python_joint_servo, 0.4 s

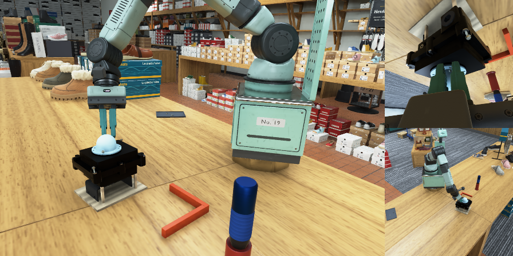R joints -16 49 10 100 39 41 51, 410 268 144, -24 47 -85, -88 -48 -3, 11. Camera 81 870 389, 17 -93 -32, -98 -19 4
arm.servo_j([-0.271, 0.864, 0.169, 1.741, 0.686, 0.710, 0.883])
arm.gripper.move(0.011)

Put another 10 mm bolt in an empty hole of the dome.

arm.servo_j([-0.298, 0.809, 0.049, 1.710, 0.590, 0.750, 0.969])
